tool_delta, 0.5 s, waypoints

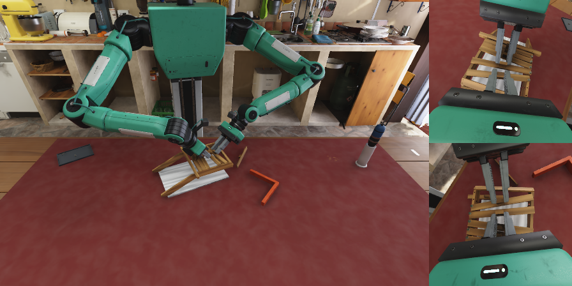R -31 603 733, 47 80 37, 62 0 -78, 16. L 11 600 760, -65 59 -47, -58 0 81, 16. Base. Camera 700, 0 60 80, 100 -1 0

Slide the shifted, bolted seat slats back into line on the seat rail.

R495502497500499501484 L492501505499497500484 B500500500
